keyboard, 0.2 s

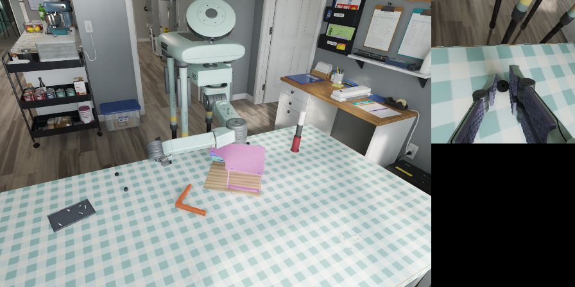R -206 750 1069, 8 68 73, 94 -29 17, 17. Base. Camera 777, 2 52 85, 100 -3 0

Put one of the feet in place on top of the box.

> d2 r11 s1 x10
